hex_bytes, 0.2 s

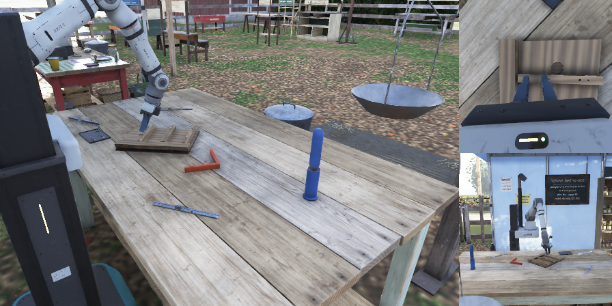R -374 506 1297, -38 92 -7, 2 8 100, 23. Base. Camera 578, 0 44 90, 100 0 0

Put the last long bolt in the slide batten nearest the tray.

8DE81E7E697C7737F8C26800800800
